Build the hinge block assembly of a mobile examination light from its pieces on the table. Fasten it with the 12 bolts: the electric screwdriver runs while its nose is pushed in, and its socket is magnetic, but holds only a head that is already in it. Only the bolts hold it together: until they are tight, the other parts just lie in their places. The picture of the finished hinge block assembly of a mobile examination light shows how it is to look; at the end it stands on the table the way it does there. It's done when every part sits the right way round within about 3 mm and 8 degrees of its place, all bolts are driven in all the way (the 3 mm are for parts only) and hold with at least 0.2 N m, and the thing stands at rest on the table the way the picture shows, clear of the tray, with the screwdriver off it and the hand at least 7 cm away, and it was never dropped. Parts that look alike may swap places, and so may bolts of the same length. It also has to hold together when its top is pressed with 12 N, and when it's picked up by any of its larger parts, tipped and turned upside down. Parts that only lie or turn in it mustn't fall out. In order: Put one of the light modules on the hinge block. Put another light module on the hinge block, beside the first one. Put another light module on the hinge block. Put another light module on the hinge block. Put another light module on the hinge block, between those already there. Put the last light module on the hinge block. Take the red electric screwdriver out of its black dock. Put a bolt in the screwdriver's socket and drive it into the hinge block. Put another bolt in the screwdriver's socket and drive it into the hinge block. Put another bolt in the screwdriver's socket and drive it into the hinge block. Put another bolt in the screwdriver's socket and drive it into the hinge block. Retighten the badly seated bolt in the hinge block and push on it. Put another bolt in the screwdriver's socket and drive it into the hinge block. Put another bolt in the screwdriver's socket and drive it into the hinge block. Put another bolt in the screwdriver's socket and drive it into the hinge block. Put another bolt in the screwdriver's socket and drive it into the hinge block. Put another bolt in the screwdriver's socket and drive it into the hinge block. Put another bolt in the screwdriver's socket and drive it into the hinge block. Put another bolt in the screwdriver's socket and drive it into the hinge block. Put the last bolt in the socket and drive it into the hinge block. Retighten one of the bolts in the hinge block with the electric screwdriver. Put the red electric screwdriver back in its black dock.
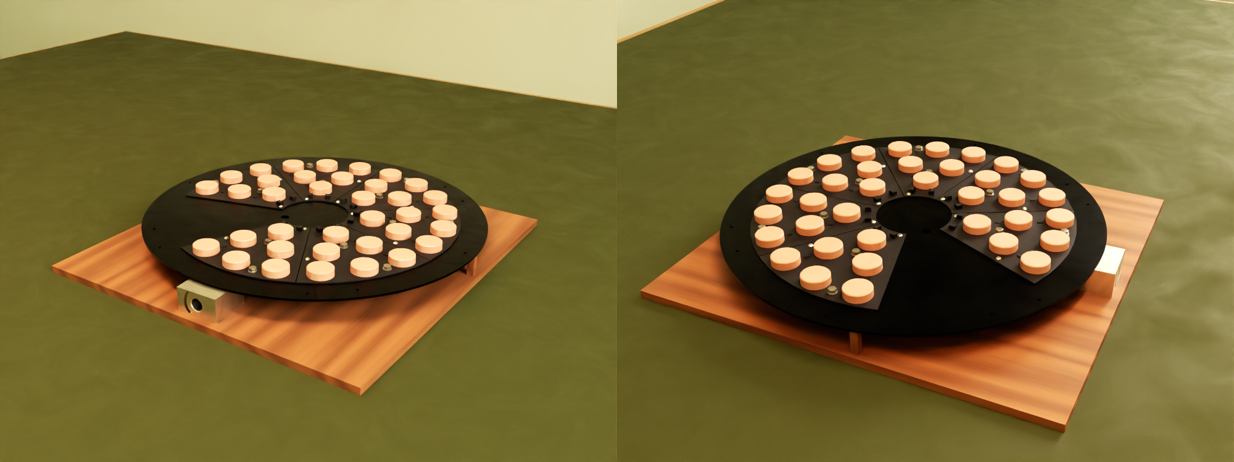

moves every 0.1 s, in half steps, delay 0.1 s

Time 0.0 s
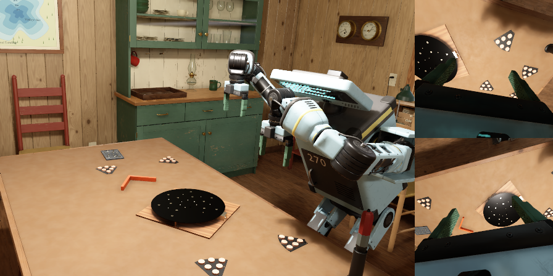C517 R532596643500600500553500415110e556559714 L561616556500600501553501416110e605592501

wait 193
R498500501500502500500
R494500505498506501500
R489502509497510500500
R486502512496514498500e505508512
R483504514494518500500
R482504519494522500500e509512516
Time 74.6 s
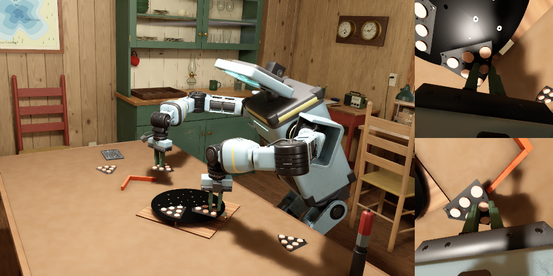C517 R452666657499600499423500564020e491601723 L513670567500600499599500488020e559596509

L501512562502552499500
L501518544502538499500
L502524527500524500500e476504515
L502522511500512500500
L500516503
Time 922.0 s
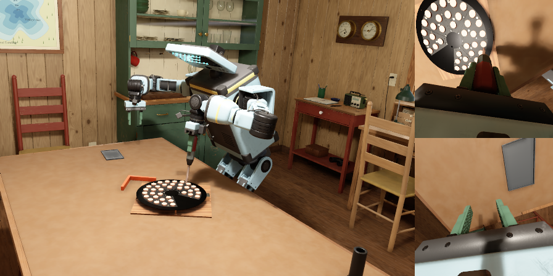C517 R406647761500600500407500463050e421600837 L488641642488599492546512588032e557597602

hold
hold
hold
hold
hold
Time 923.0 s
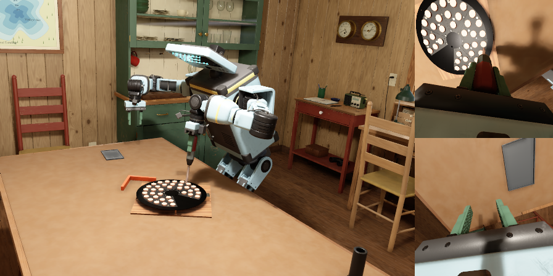C517 R406647761500600500407500463050e421600837 L488641642488599492546513588032e557597602

L499506498
L500508500498500501500
L503508500498500504500
L503508500498500504500
L503508500
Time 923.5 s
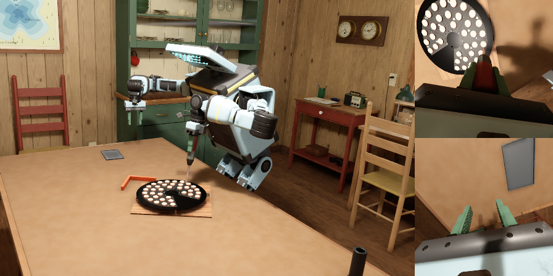C517 R406647761500600500407500463050e421600837 L489641642487599491545514588032e558597602

L500508500498500501500
L500508500
hold
hold
hold
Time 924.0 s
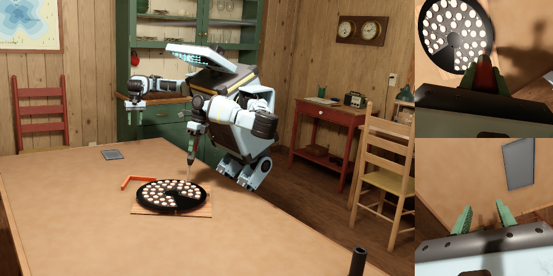C517 R406647761500600500407500463050e421600837 L489641642486598490545515588032e558597602

hold
hold
hold
hold
hold
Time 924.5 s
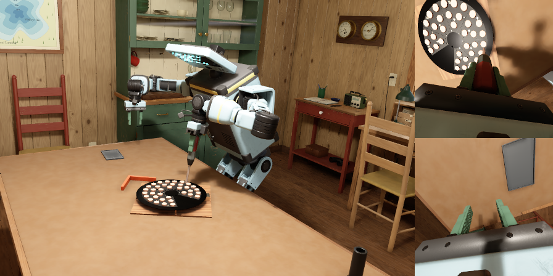C517 R406647761500600500407500463050e421600837 L489641643485598490545515588032e558597602

hold
hold
hold
hold
hold
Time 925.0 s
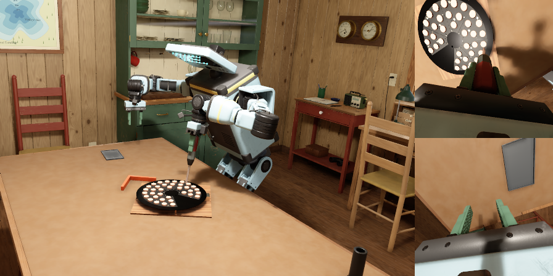C517 R406647761500600500407500463050e421600837 L489641642486598491545515588032e558597602

hold
hold
L500508500498500501500
L503508500
L503508500498500504500
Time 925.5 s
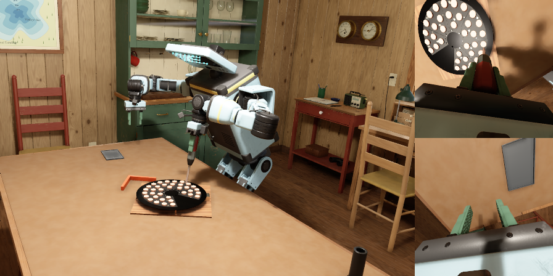C517 R406647761500600500407500463050e421600837 L490641643485598490545516588032e559597602

L503508500
L501508502498500501500
L500508500498500501500
hold
hold
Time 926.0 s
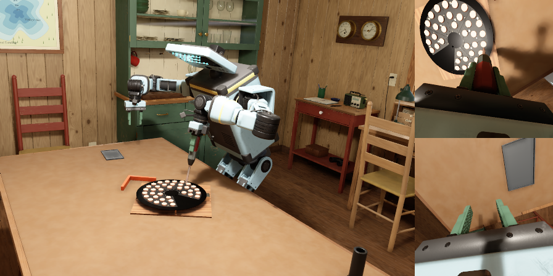C517 R406647761500600500407500463050e421600837 L490641643483598488545518588032e560597602

hold
L499508498
hold
hold
hold
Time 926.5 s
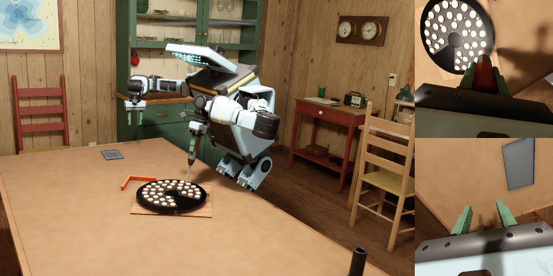C517 R406647761500600500407500463050e421600837 L490641643482598488545518588031e560597602

hold
L499510498
L499508498
hold
hold
